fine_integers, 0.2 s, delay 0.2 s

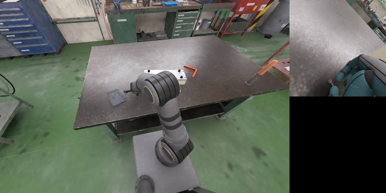R 509 99 765, 0 0 -100, 94 -33 0, 5, tips 15 27 90, 15 52 92, 6 37 62. Base. Camera 12 145 1391, 58 -12 -81, -20 -98 0
50926,9897,76461,-25592,-18214,49,531,1451,2667,9034,1516,5236,9161,566,3681,6225,0,0,0

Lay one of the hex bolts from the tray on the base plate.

50852,9878,76106,-25596,-18205,28,592,1461,2599,9039,1516,5244,9158,562,3706,6169,0,-2,0
